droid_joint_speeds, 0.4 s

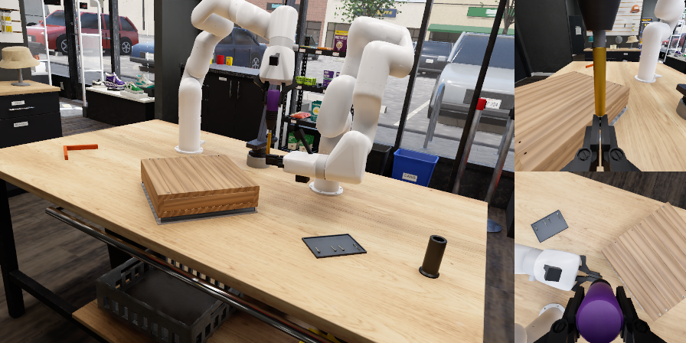R joints 131 15 -67 96 -4 60 -131, 300 199 343, 39 15 -91, 33 -94 -2, 36. L joints -96 10 62 160 58 84 17, 303 224 151, 8 -99 -9, -100 -8 0, 2. Camera 1324 738 522, -82 -46 -34, -51 85 9

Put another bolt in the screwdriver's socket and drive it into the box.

[-0.01, 0.00, 0.01, 0.02, 0.00, -0.02, 0.00, 0.99, 0.00, 0.00, 0.00, 0.00, 0.00, 0.00, 0.00, 1.00]
